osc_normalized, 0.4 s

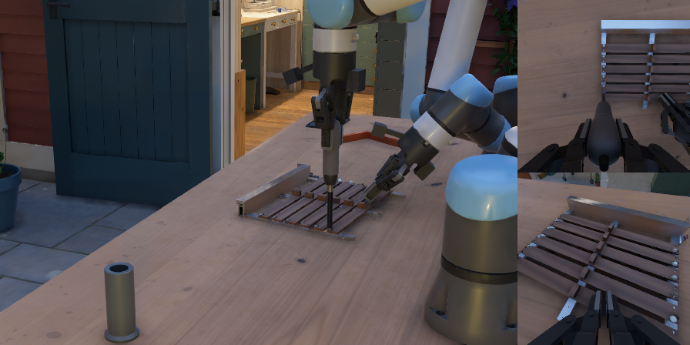R 308 1 38, 62 17 -76, 26 -97 -1, 6. L 353 183 194, -2 1 -100, -14 -99 -1, 34. Camera 13 1418 513, 35 -89 -29, -93 -37 1

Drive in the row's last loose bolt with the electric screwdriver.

[0.000, 0.000, 0.000, 0.000, 0.000, 0.000, 0.81, -0.034, -0.004, 0.000, 0.000, 0.000, 0.000, 0.44]
